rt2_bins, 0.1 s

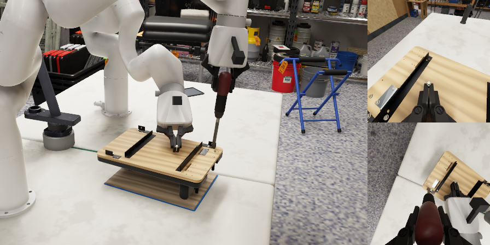R 532 -16 293, -1 -13 -99, -90 -43 6, 34. L 424 -78 121, 31 -74 -60, -93 -38 -1, 2. Camera 670 -1010 610, -22 89 -40, 96 26 5

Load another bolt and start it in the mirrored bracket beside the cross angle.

0 128 128 128 128 128 128 255 128 128 128 128 128 128 255
